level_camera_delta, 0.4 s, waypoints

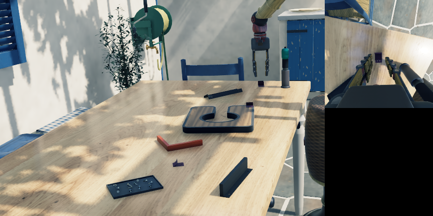R 478 521 2478, 0 100 -2, 99 0 -13, 42. Base. Camera 591, -2 26 96, 100 8 0

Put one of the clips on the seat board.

R498548500502500500500
